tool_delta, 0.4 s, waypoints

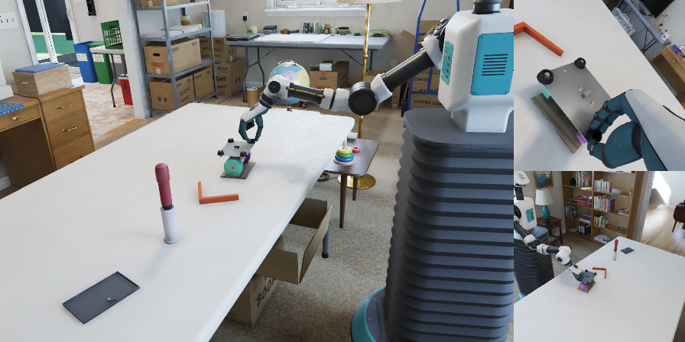R -41 571 1499, 0 100 0, -99 0 -10, 14, tips 15 33 124, 24 61 125, 7 62 126, -10 43 56, -22 42 51. Base. Camera 682, -2 43 90, 100 4 0

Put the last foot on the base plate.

R499500504500499500486t499507498i499499499m500493497r500500500l501499501 B500500500
